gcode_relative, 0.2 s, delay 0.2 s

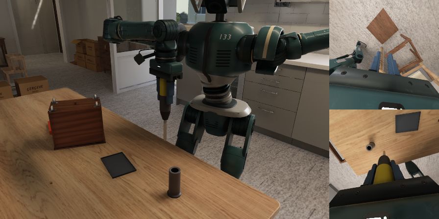R 436 -10 312, 0 0 -100, -35 -94 0, 37. L 239 621 231, -1 -1 -100, 93 36 -1, 20. Base. Camera 1066 388 577, -78 -50 -38, -54 84 1

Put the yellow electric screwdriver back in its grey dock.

T1 G91 G1 X15.1 Y27.1 Z-16.2 A-0.1 B-0.3 C-1.4 S0.9
